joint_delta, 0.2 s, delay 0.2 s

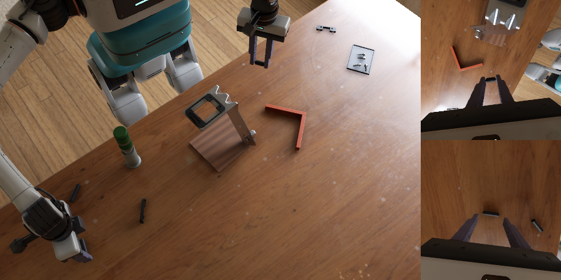R joints 77 63 -86 76 -94 80 -69, 497 -464 810, 0 1 -100, -99 16 0, 73. L joints 81 55 -68 131 -89 104 19, 351 213 945, 6 2 -100, -82 -56 -6, 31. Torso joints 329. Base. Camera 867 -302 1828, -38 25 -89, 55 83 0

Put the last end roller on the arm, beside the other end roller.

R502500500499501503499500 L637335420417553481493497 T498 B500500500
